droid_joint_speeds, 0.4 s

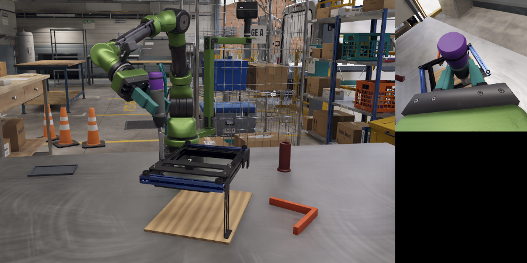R joints 51 17 -38 101 39 98 39, 236 -377 285, 84 6 -54, 5 -100 -4, 36. Camera 859 -1052 431, -58 78 -22, 80 60 0

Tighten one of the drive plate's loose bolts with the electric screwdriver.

[-0.01, 0.00, 0.00, -0.01, 0.01, -0.01, 0.01, 0.72]
